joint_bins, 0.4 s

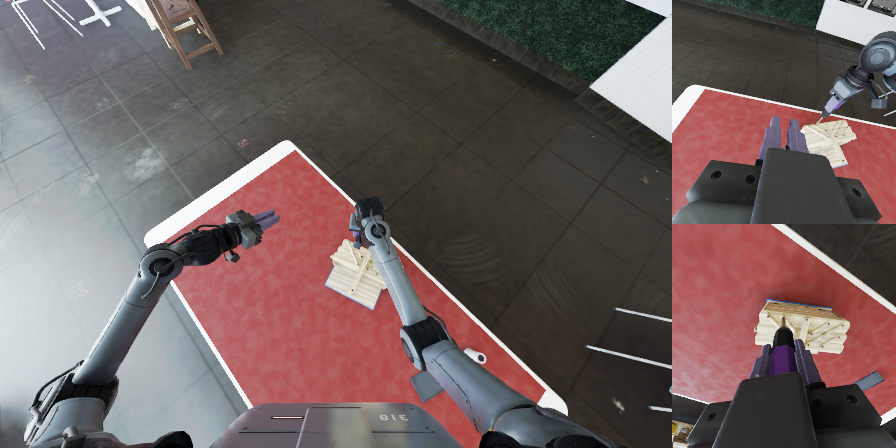R joints 14 -5 -19 79 8 -94 20, 490 -95 322, -1 0 -100, -14 -99 0, 31. L joints -4 45 -9 118 -43 -16 46, 480 190 504, 60 -60 -53, -71 -71 0, 13. Torso joints 778. Base. Head 0 69. Camera 216 0 1125, 36 0 -93, 0 -100 0

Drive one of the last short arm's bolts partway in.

128 127 130 124 126 131 125 58 128 128 128 128 128 128 128 36 128 128 128 128 128 128
